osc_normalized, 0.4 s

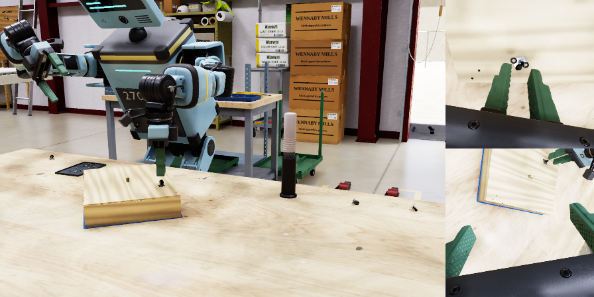R 609 72 1060, 4 71 -70, 24 68 70, 110. L 646 455 860, 0 0 -100, -85 -52 0, 21. Base. Camera 1552 1111 1168, -86 -45 -22, -46 89 -1

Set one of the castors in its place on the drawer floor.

[0.000, 0.000, 0.000, 0.000, 0.000, 0.000, -1.00, 0.001, 0.003, -0.046, -0.002, 0.000, -0.384, 0.62, 0.000, 0.000, 0.000]
